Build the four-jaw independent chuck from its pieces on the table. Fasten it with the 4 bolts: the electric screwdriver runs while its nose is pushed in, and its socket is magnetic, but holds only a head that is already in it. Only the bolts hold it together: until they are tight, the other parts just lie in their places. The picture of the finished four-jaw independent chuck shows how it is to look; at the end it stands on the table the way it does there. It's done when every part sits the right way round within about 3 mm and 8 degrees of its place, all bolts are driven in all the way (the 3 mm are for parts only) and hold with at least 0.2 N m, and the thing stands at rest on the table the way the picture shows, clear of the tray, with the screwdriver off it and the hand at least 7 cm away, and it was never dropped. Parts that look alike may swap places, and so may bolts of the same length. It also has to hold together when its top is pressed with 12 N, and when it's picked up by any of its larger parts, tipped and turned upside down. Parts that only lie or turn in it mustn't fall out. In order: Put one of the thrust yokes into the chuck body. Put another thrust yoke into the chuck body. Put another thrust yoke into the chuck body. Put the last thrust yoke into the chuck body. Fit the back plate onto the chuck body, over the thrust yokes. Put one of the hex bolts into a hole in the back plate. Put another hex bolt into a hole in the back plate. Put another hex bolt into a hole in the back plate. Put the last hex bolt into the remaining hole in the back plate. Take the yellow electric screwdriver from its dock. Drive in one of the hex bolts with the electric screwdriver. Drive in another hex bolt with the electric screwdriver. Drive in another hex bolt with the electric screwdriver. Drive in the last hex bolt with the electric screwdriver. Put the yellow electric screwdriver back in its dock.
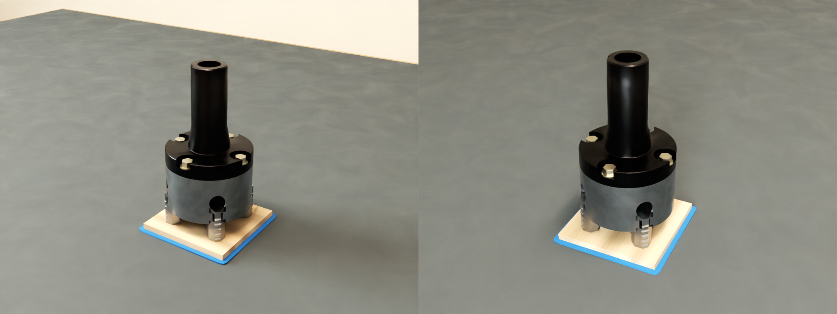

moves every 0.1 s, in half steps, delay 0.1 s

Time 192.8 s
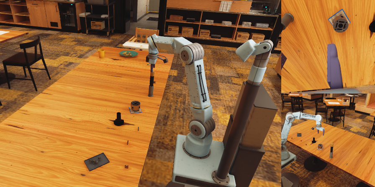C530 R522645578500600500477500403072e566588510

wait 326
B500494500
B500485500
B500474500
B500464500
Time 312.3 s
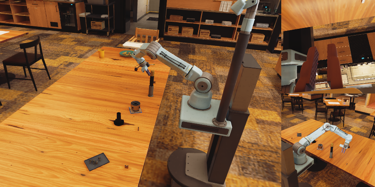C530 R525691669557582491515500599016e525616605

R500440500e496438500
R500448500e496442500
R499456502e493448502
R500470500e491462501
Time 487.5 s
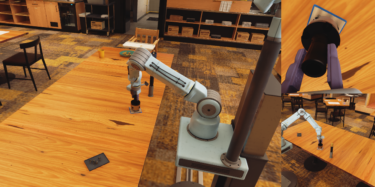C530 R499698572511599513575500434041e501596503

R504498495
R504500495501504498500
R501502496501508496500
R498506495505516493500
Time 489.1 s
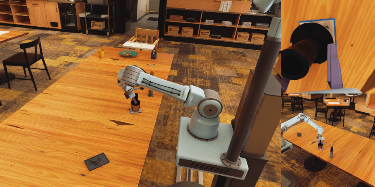C530 R497703568542591508530494405050e491617494

hold
hold
hold
R501508498
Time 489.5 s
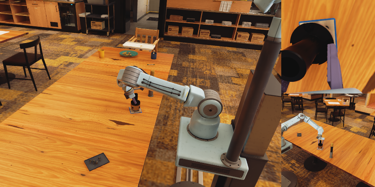C530 R496703568542591508529495404050e491617494

hold
hold
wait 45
R501510498500500500500
R499510497508500503500e497498490
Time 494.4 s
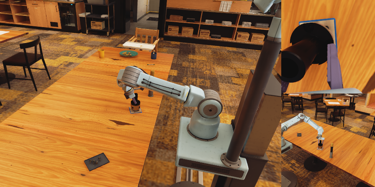C530 R496703568541591509529496405050e491617494

R501510498511498504500
R501510498511498504500
R501508498509500503500
hold
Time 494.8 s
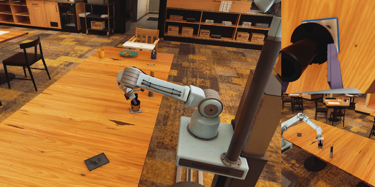C530 R496704568539590517530505405050e490617490

hold
hold
hold
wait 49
R502506501498498506500
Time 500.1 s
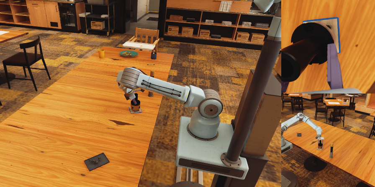C530 R496704568539591518529506405050e490617489

R502500501494498511500
R505494504489500519500
R506486507484500526494
R508478507487498525500
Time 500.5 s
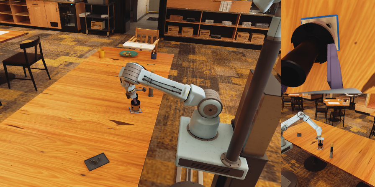C530 R497703568529595512529504404050e492612493

R504476506491498520500
R500480504493500512500
R500486506
R499494504
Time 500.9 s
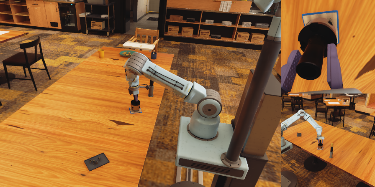C530 R498699569516598506530501405044e497602500

R498498506
hold
hold
R500502500500500500460
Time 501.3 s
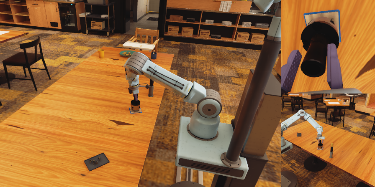C530 R498698570516598506530501405044e497601501

R500502500500500500460
R500500500500500500460
R501500498498500499469
hold
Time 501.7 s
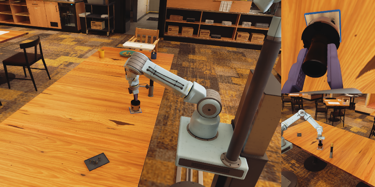C530 R498698571516598506530501404030e497602501

hold
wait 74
R501498498
R501496498500496500500
R501490498500492500500
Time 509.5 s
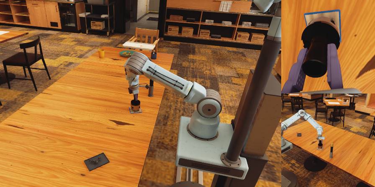C530 R498698571516598506530501405030e497602501

R503482499500488500500
R503476499500480500500
R501472496500474500500
R501478496500472500500
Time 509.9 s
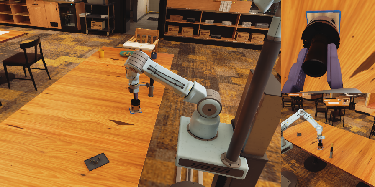C530 R498695570515599507541501409030e498599500

R501486496500468500500
R501492496500464500500
R503496497500464500500
R503496497502464501500
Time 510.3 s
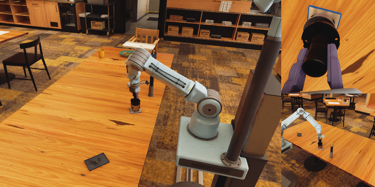C530 R498694570514598511563500422030e500595499

R503494497502464501500
R501496496500464500500
R501498496500464500500
R501496496500464500500
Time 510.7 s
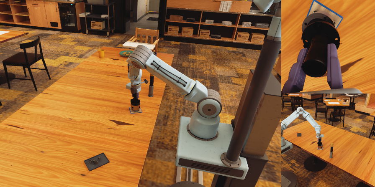C530 R499693569510598514582500442030e501592499

R501496496500464500500e519478511
R501496496500464500500
R501496496499464502500
R500496496499464502500
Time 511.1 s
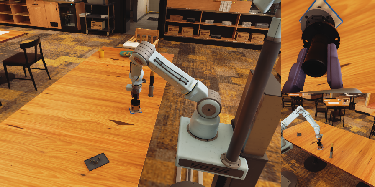C530 R499693568506598516594499467030e505588501

R501496498500464500500
R499496497500464500500
R497496497499464502500
R500496496499464502500
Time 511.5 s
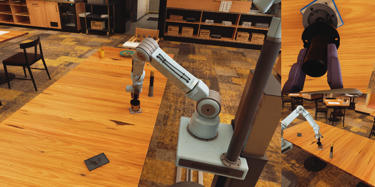C530 R499693568501598517600499495030e508584503

R500496496500464500500
R499496497502464501500
R499496497502464501500
R499496497500464500500
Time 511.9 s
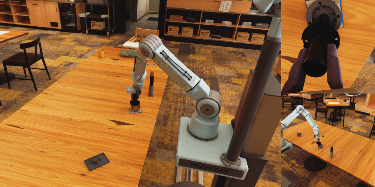C530 R499693567497598518597499523030e513580507

R498496495498464499500
R497498497499464502500
R497496497499464502500
R497496497500466500500e523490524
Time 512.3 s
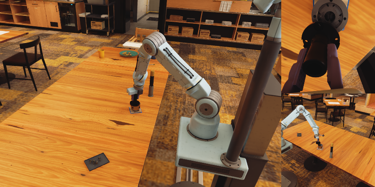C530 R498693567492598516587499549030e517578512

R494496493500464500500
R496496494499464502500
R496496494499464502500
R495496496500464500500
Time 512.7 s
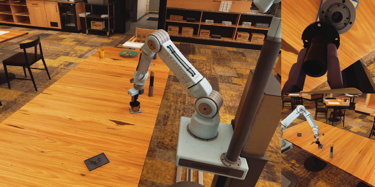C530 R497693566488598513570499571030e522576516

R495496496500464500500
R496496494500464500500
R496496494500464500500
R494498493500464500500
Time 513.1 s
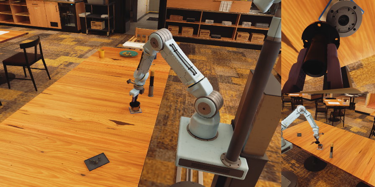C530 R496693564485598510548499588030e526575520

R496498494500464500500e507502509
R496496494498464499500
R495496492498464499500
R494496493499464502500e505500508
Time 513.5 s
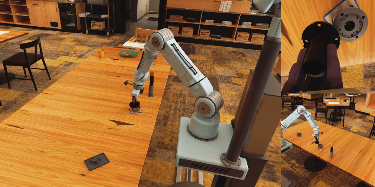C530 R494693563484599505522499598030e528575522

R495496492499464502500
R495498492500464500500
R495498492500464500500e499504502
R495496492500466500500
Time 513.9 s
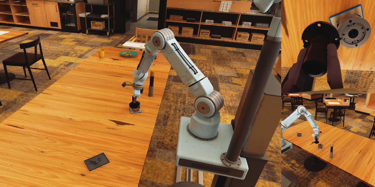C530 R493693561483598500494498600030e529575524

R495496492500472500500
R498496495500478500500
R500498496500484500500
R500498496500490500500
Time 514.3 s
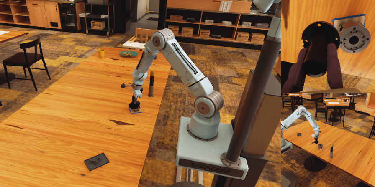C530 R492693560483599497473498596030e529575524

hold
hold
R502496501
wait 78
R502496507498500499500
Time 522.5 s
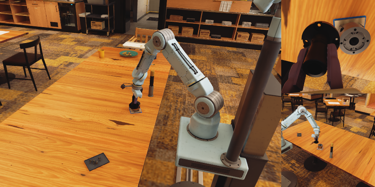C530 R492693560483599497471498596030e529575525

R504498518494498498500
R505500534492498497500
R507500545492498499500
R507502550490498498500
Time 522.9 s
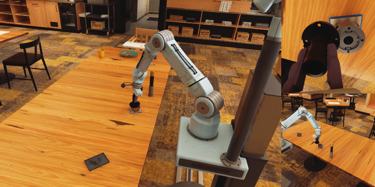C530 R493694565485599493470502595030e529578527

R508504552490498498500
R505506544492498497500
R505504534496500499500
R503504520
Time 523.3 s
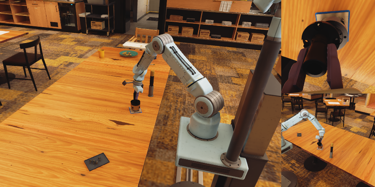C530 R494695575486598486469509595030e530584535

R503502514
R501502509
R501504503
R500504500
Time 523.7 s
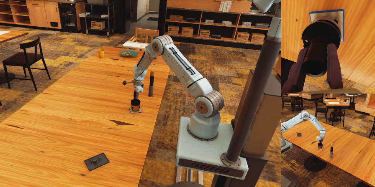C530 R494697578486598486469509595030e531587537

R500502500
hold
R499498502
R499498504
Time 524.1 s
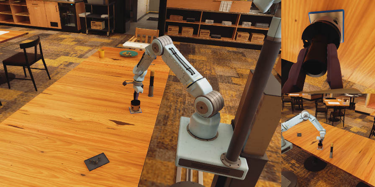C530 R494698578486598486469509595030e530587537

R500498504
R500498504
hold
R499498502500500500500
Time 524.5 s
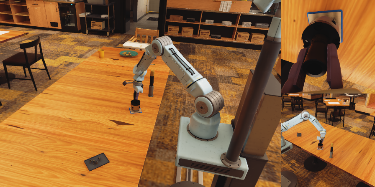C530 R494698579486598486469509595030e530588538

R499498502504500501500
R500500500506500502500
R500500500508500503500
R499500497508500503500
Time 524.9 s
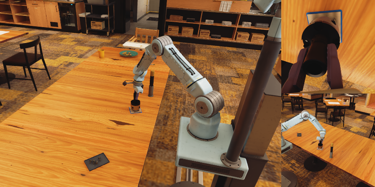C530 R494698579485598489469506595030e530588537

R499498497509500503500
R499498497508500503500
R499500497506500502500
R499500497504500501500e493498491
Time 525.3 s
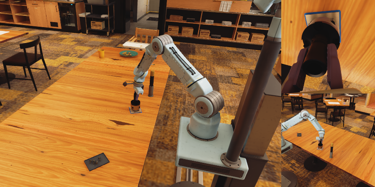C530 R494698578484599494468500595030e530586536

hold
hold
hold
hold
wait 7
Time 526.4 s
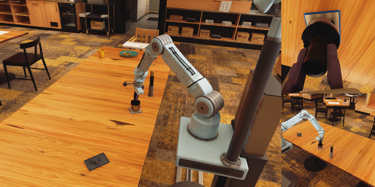C530 R494698578483599496468499595030e529585534

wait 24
R498500499499500502520
R498502499
R501500498
R501498503
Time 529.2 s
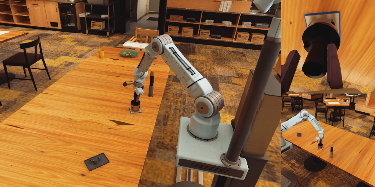C530 R494698578483598496468499595050e530585535

R498498506
R500504506500500504500
R502510505500500511500
R506514507497502520500
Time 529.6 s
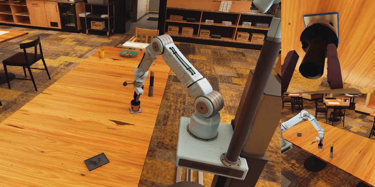C530 R494699579480598496468498595050e530585536

R507520509495502530500
R509520510498502529500
R508514507498500523500
R503510503497500514500
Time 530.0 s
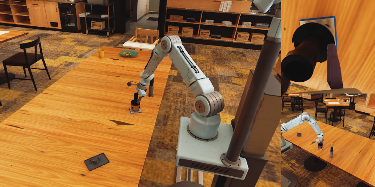C530 R496702581462592494471494595050e544588547

R502512501
R500510500
hold
R500510500
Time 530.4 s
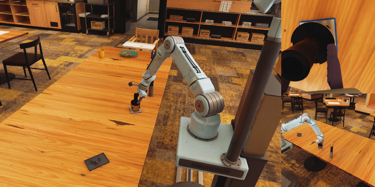C530 R496703581458590492471495596050e549590551

hold
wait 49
R499510502500500500500
R499512502492500497500
R499512502489500496500
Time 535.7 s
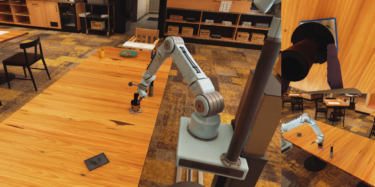C530 R496703581458590491471496596050e549590551

R499510502487498495500
R500510500491500495500
R500510500497500497500
hold
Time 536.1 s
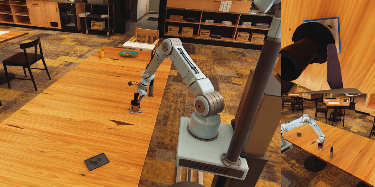C530 R496704581461590482471506595050e546593551

hold
hold
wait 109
R500508500
R499500502501504498500
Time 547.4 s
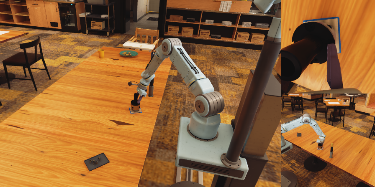C530 R496704581461590482470506595050e546593551

R499488502501506498500
R498468499501510498500
R498448499501514498500
R497436497501516496500
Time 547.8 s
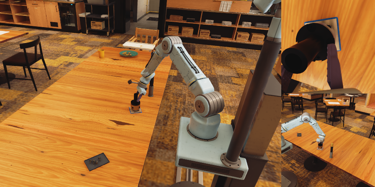C530 R496699581461591485476506597050e545589549

R496430492502520494467
R494440481502520490500
R492452469501520485500
R489466453501522479500
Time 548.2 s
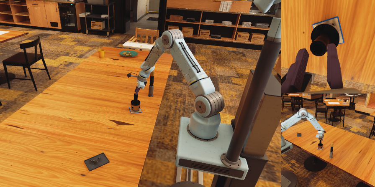C530 R495685578465593492491505599025e543578539

R489476443501522475500
R487484436500522472500
R486490433500522470500
R485490431498522470500
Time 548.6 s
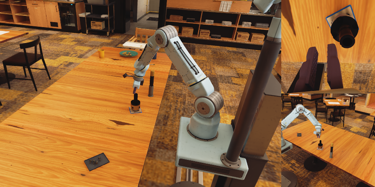C530 R493680565482598497509505599017e532571522

R483492430496520471500
R483494424494522475500
R482496415497526480500
R483498406497528484500
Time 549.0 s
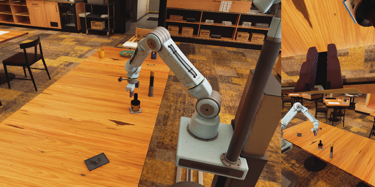C530 R489679549501600495527504596017e521570504

R484498405498528489500
R479500401496530492500
R476500397498532495500
R479500396500532496500
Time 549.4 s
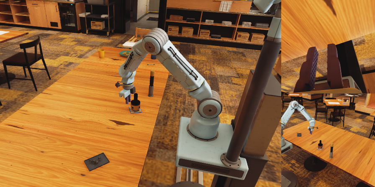C530 R485678527507599492548503588017e516569488

R479498394499532497500e501488439
R482498398497530497500
R483500396497532497500
R484502400499530497500
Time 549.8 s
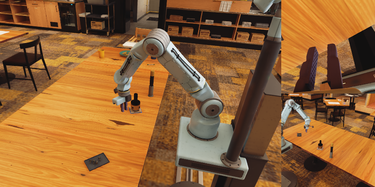C530 R481678504508599489568502574017e516566474

R484506400501530498500
R482518404502532501500
R482532410508530503500
R482544423512528507500
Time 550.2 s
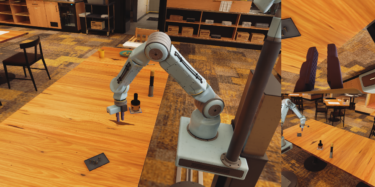C530 R477681483505599489583502555017e516566460

R482554427516528508500
R484560432518528509500
R486564433521528508500
R486566433521528506500
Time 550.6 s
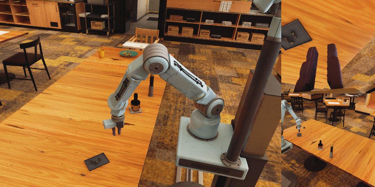C530 R474693467499600501593501536017e514573443

R486564435521526506500
R488554445519524505500
R492544452516520504500
R495530468510512502500
